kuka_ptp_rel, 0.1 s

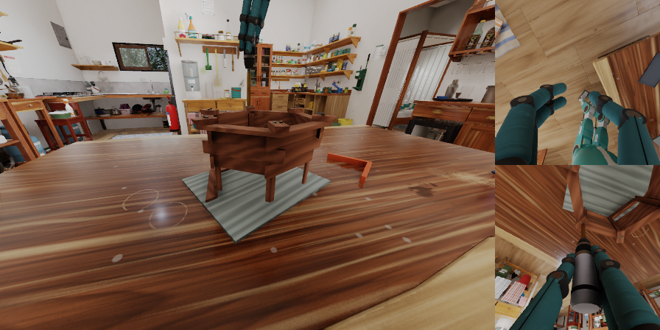R joints -37 127 71 79 -70 84 91, 535 -432 344, 29 1 -96, -26 96 -7, 17, tips 0 -9 155, 12 29 158, -12 23 157. L joints 55 105 -19 88 104 -104 133, 419 524 291, 0 0 -100, 55 -83 0, 33, tips 0 26 146, 12 -24 147, -12 -24 146. Torso joints 427. Base. Head -44 25. Camera 168 -64 234, 65 -63 -42, -69 -72 0

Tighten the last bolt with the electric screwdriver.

R: PTP_REL {A1 -0.02, A2 0.06, A3 -0.01, A4 -0.11, A5 0.02, A6 -0.01, A7 -0.05}
R: GRIP(2.8)
